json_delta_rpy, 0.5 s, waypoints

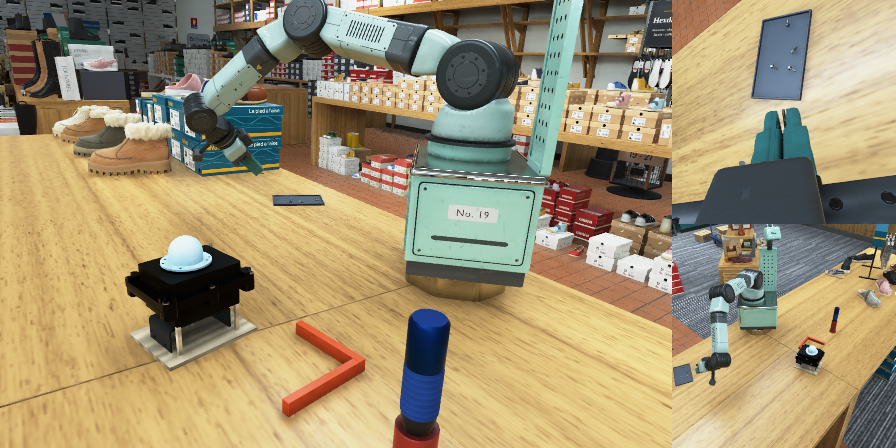R 517 -302 120, -36 -64 -68, -57 73 -38, 6. Camera 81 870 389, 17 -93 -32, -98 -19 4

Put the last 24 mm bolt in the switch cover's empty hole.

{"arm": {"position": {"x": 57.4, "y": 192.7, "z": 51.8}, "rotation": {"roll": -5.5, "pitch": -24.9, "yaw": -2.3}, "grip": 0.06}}
